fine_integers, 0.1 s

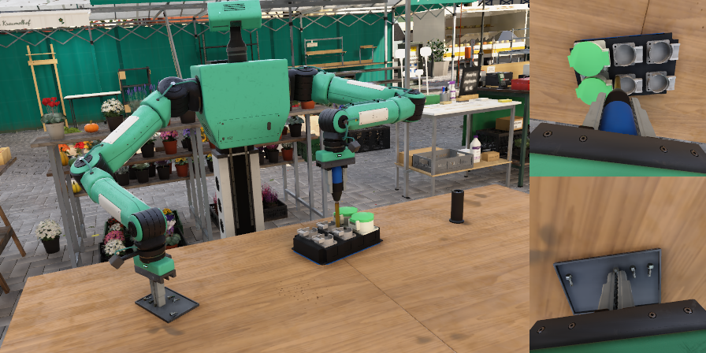R 617 -417 15, 0 0 -100, -86 -50 0, 3. L 487 161 184, 1 0 -100, 0 -100 0, 36. Base. Camera 1671 -445 600, -92 29 -27, 32 94 -7
61656,-41695,1506,27247,-15632,3,276,48685,16108,18421,-31399,-16,-169,3583,0,0,0

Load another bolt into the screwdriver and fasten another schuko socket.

61672,-41706,1383,27230,-15629,-18,46,48660,16091,18025,-31444,-15,-74,0,0,-10,-1
